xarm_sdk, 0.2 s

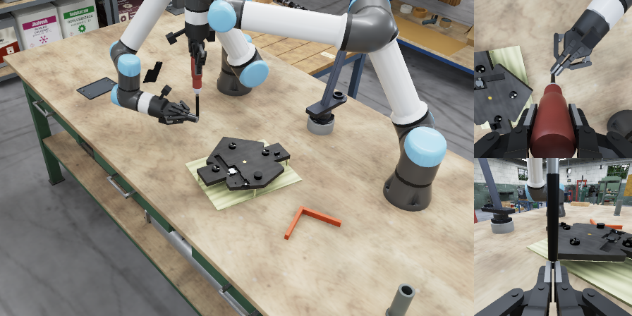R 420 -245 97, -50 86 -9, 87 50 -1, 2. L 411 -226 309, 3 -2 -100, -37 -93 0, 36. Camera 1241 849 1063, -53 -55 -64, -74 67 4
right.set_servo_cartesian([420.4, -245.5, 97.1, -176.6, -84.8, 116.6])
right.set_gripper_position(19)
left.set_servo_cartesian([410.7, -225.7, 308.9, 179.7, -1.8, -21.9])
left.set_gripper_position(357)

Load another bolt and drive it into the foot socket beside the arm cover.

right.set_servo_cartesian([420.3, -245.6, 97.4, -176.4, -84.8, 116.4])
right.set_gripper_position(0)
left.set_servo_cartesian([410.7, -225.7, 305.9, 179.8, -1.7, -21.9])
left.set_gripper_position(265)
